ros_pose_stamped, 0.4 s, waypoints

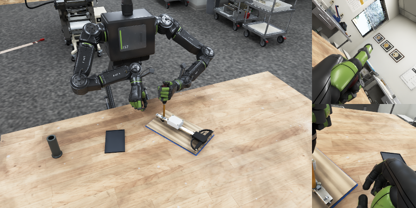R 436 -51 64, 34 27 -90, 79 -61 11, 2, tips 18 35 106, 18 60 108, 6 43 74, -10 41 66, -21 39 59. L 480 -23 222, -18 -98 12, -98 17 -14, 0, tips 68 -94 79, 21 -39 75, 5 -32 67, -11 -30 64, -29 -45 75. Base. Camera 1402 -383 907, -73 30 -62, 37 93 1
right_pose: {position: {x: 0.4360, y: -0.0515, z: 0.0644}, orientation: {x: -0.869, y: -0.441, z: -0.219, w: 0.046}}
right_gripper: {position: 0.0018}
right_thumb: {thumb_x: 0.0177, thumb_y: 0.0346, thumb_z: 0.1062}
right_index: {index_x: 0.0183, index_y: 0.0596, index_z: 0.1077}
right_middle: {middle_x: 0.0064, middle_y: 0.0433, middle_z: 0.0738}
right_ring: {ring_x: -0.0099, ring_y: 0.0407, ring_z: 0.0657}
right_little: {little_x: -0.0212, little_y: 0.0391, little_z: 0.0593}
left_pose: {position: {x: 0.4797, y: -0.0229, z: 0.2224}, orientation: {x: 0.388, y: -0.539, z: 0.515, w: 0.542}}
left_gripper: {position: 0.0000}
left_thumb: {thumb_x: 0.0678, thumb_y: -0.0944, thumb_z: 0.0795}
left_index: {index_x: 0.0213, index_y: -0.0385, index_z: 0.0754}
left_middle: {middle_x: 0.0050, middle_y: -0.0316, middle_z: 0.0667}
left_ring: {ring_x: -0.0110, ring_y: -0.0303, ring_z: 0.0642}
left_little: {little_x: -0.0287, little_y: -0.0450, little_z: 0.0751}
base: {forward: 0.0000, left: 0.0000, turn_left: 0.000}

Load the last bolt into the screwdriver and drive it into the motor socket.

right_pose: {position: {x: 0.4361, y: -0.0513, z: 0.0644}, orientation: {x: -0.869, y: -0.441, z: -0.218, w: 0.046}}
right_gripper: {position: 0.0016}
right_thumb: {thumb_x: 0.0178, thumb_y: 0.0354, thumb_z: 0.1065}
right_index: {index_x: 0.0184, index_y: 0.0586, index_z: 0.1082}
right_middle: {middle_x: 0.0064, middle_y: 0.0435, middle_z: 0.0734}
right_ring: {ring_x: -0.0099, ring_y: 0.0407, ring_z: 0.0658}
right_little: {little_x: -0.0211, little_y: 0.0391, little_z: 0.0594}
left_pose: {position: {x: 0.4800, y: -0.0223, z: 0.2192}, orientation: {x: 0.387, y: -0.536, z: 0.516, w: 0.544}}
left_thumb: {thumb_x: 0.0648, thumb_y: -0.0959, thumb_z: 0.0798}
left_index: {index_x: 0.0214, index_y: -0.0389, index_z: 0.0718}
left_middle: {middle_x: 0.0049, middle_y: -0.0337, middle_z: 0.0619}
left_ring: {ring_x: -0.0117, ring_y: -0.0318, ring_z: 0.0611}
left_little: {little_x: -0.0287, little_y: -0.0448, little_z: 0.0737}
base: {forward: 0.0000, left: 0.0001, turn_left: 0.000}
